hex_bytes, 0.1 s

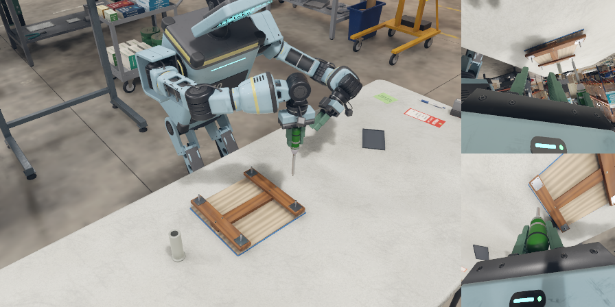R 182 846 1180, 0 100 0, -97 0 -25, 31. L 289 933 1397, -67 62 -40, 19 -37 -91, 40. Base. Camera 1122, -3 60 80, 100 4 0

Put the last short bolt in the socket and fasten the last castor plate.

8FA84584F8037ED733FFF8277A46F98D78F895E8EE800800800
